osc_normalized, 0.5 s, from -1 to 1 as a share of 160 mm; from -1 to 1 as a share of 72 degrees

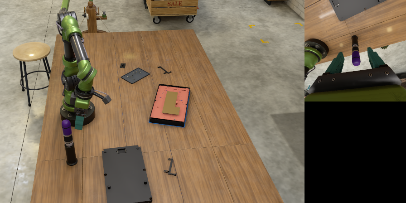R 40 -323 1006, -20 3 -98, -14 -99 0, 72. Camera 143 -1389 1902, 13 78 -61, 99 -14 3

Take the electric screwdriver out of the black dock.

[-0.101, 0.016, -0.040, 0.006, 0.003, -0.085, -0.53]
